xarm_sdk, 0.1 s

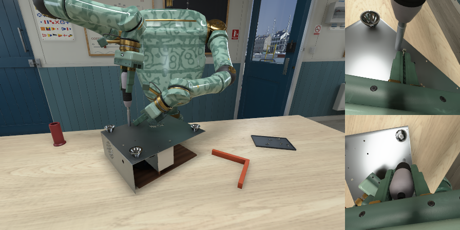R 401 -204 257, 6 -19 -98, -80 -60 7, 31. L 394 -177 122, -31 -73 -61, -92 40 -1, 2. Base. Camera 981 -120 364, -93 13 -35, 14 99 -1
right.set_servo_cartesian([400.8, -204.3, 256.6, 176.1, -10.9, -52.4])
right.set_gripper_position(242)
left.set_servo_cartesian([394.2, -177.1, 122.3, -178.6, -52.1, -114.8])
left.set_gripper_position(12)
base.move(0.0, 0.0, 0.0)

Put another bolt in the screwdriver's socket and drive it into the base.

right.set_servo_cartesian([408.4, -200.7, 253.7, 173.1, -10.5, -51.6])
right.set_gripper_position(164)
left.set_servo_cartesian([391.9, -176.4, 105.2, -179.9, -50.8, -114.1])
left.set_gripper_position(0)
